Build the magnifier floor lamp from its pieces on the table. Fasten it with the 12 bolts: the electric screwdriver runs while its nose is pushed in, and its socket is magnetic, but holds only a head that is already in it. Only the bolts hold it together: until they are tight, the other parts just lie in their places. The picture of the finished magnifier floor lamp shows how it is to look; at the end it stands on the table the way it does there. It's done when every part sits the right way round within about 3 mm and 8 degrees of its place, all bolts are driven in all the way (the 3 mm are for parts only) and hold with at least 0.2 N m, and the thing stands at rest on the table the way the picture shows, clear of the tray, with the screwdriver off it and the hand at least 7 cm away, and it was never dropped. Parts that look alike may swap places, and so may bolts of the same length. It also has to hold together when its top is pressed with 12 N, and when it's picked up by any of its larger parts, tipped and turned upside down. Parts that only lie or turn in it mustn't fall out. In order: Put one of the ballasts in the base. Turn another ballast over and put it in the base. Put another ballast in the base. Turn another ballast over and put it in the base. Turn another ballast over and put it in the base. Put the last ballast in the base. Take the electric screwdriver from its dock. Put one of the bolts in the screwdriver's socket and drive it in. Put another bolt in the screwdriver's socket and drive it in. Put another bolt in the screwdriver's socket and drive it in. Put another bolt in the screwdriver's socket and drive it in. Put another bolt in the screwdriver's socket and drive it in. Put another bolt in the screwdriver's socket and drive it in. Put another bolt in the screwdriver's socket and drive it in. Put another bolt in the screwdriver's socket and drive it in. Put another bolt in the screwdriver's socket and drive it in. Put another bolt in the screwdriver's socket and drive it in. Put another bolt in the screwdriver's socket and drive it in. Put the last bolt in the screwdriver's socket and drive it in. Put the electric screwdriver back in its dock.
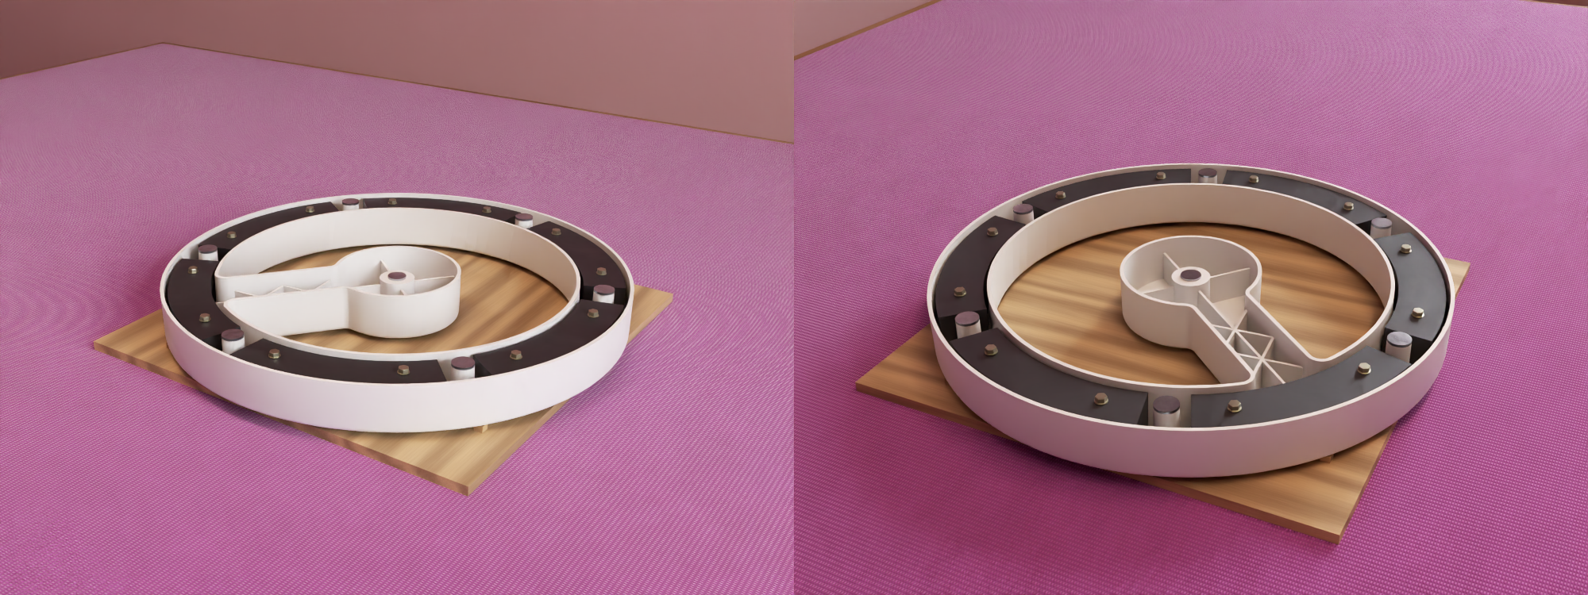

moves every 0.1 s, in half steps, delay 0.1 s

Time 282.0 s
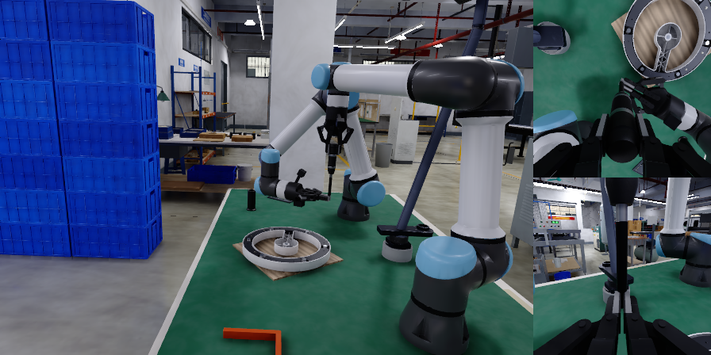C513 R559589566586500448448500414002 L561544565498600501400498502029

hold
hold
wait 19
R500500500500500500503
hold
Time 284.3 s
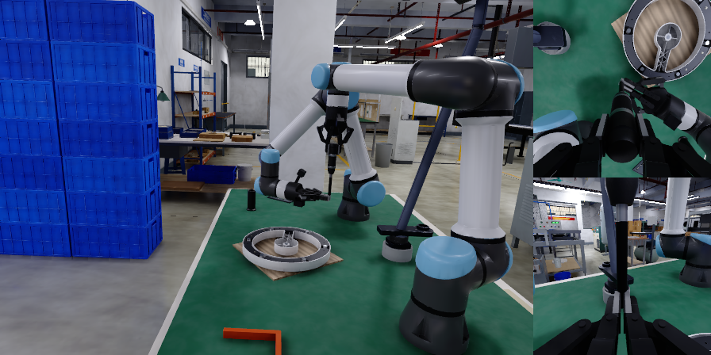C513 R559589566586500448448500414007 L561544565499600501400499502029

R498500502
R491500507 L502498498
R484502517500498504500 L502498496
R475506534497492510500 L497496490
